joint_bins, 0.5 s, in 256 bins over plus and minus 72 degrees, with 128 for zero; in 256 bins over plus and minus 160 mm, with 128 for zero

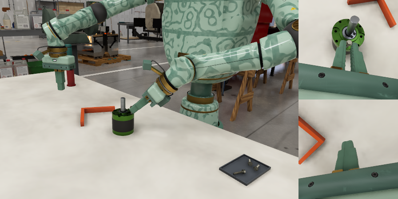R joints 67 35 -76 68 98 -94 29, 546 -274 102, 0 0 -100, 52 -86 0, 0. L joints 52 41 -86 102 50 -30 22, 448 52 87, 37 -64 -67, -86 -52 2, 10. Torso joints 380. Base. Camera 915 600 367, -66 -68 -33, -72 69 3

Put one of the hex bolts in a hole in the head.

128 128 128 128 128 128 128 0 127 127 128 125 128 129 127 57 128 128 128 128
